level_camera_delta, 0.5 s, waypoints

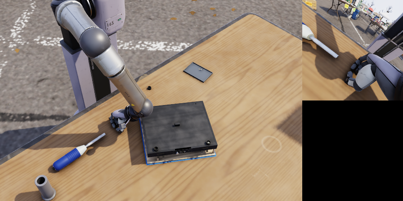R -128 1026 711, -20 95 -24, -67 4 74, 4, tips 15 28 90, 15 51 91, 6 37 62, -9 34 55. Base. Camera 1788, 1 77 64, 100 -1 0

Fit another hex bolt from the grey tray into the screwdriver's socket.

R500472501500500500499t500501500i500500500m500500500r500500500 B500500500
